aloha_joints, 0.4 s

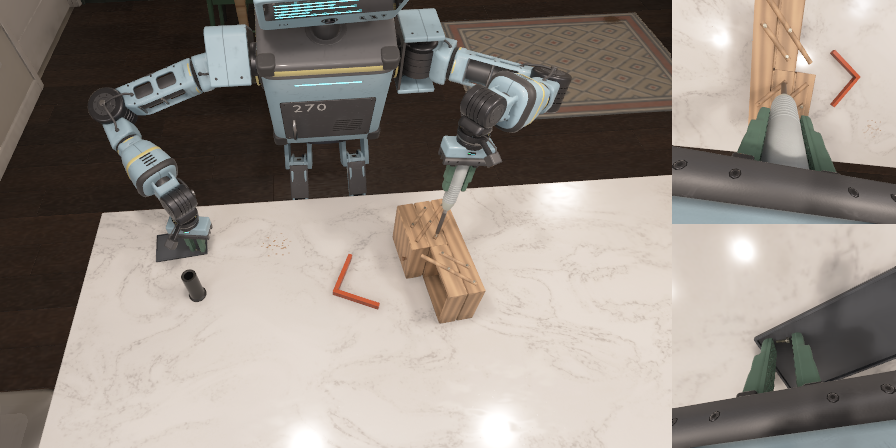R joints 58 78 -64 117 -114 70 50, 351 -407 15, 0 0 -100, -15 -99 0, 19. L joints 111 62 -66 120 -84 98 -121, 443 275 322, 17 -14 -98, 0 -99 14, 32. Torso joints 437. Base. Camera 1159 -60 1166, -60 4 -80, 8 100 -1
[1.937, 1.088, -1.156, 2.089, -1.468, 1.708, -2.116, 0.29, 1.010, 1.361, -1.125, 2.050, -1.981, 1.218, 0.867, 0.18, 0.437, 0.000, 0.000, 0.000]

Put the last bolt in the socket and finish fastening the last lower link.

[1.956, 1.026, -1.176, 2.035, -1.463, 1.767, -2.105, 0.01, 1.009, 1.360, -1.125, 2.048, -1.982, 1.217, 0.866, 0.10, 0.437, 0.000, 0.000, 0.000]
